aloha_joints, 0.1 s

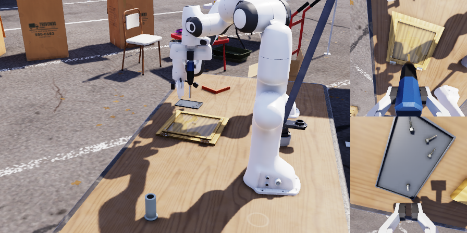R joints 2 26 4 131 -5 24 -9, 586 -299 59, 1 0 -100, -33 94 0, 9. L joints -1 0 45 117 0 62 -36, 456 -22 338, 0 0 -100, -98 -18 0, 32. Camera 34 1705 901, 25 -87 -43, -96 -28 0
[-0.020, 0.004, 0.787, 2.049, -0.002, 1.089, -0.625, 0.40, 0.036, 0.447, 0.075, 2.278, -0.083, 0.420, -0.161, 0.11]

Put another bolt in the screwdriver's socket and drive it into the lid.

[0.020, 0.149, 0.797, 1.841, -0.110, 1.193, -0.543, 0.00, 0.037, 0.447, 0.074, 2.278, -0.084, 0.420, -0.161, 0.12]
